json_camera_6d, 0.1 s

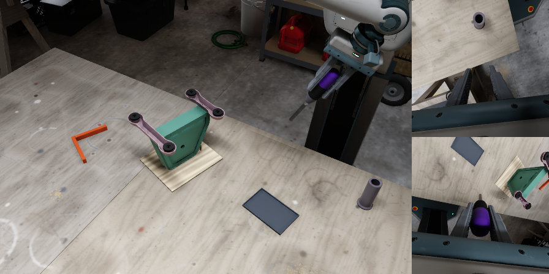R 299 -126 993, -34 52 78, -88 -47 -7, 33. L 582 104 937, 0 71 70, 70 -50 51, 40. Base. Camera 976, 0 -72 -70
{"right": {"position": [0.299, -0.126, 0.993], "rotation": [-0.328, 0.716, -0.616, -0.882, -0.466, -0.072], "gripper": 0.033}, "left": {"position": [0.582, 0.104, 0.937], "rotation": [-0.712, -0.494, 0.499, 0.702, -0.500, 0.507], "gripper": 0.040}, "base": [0.000, 0.000, 0.000]}

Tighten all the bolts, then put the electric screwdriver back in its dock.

{"right": {"position": [0.310, -0.120, 0.991], "rotation": [-0.327, 0.713, -0.620, -0.888, -0.456, -0.056], "gripper": 0.023}, "left": {"position": [0.586, 0.108, 0.929], "rotation": [-0.712, -0.494, 0.499, 0.702, -0.500, 0.507], "gripper": 0.040}, "base": [0.000, 0.000, 0.000]}
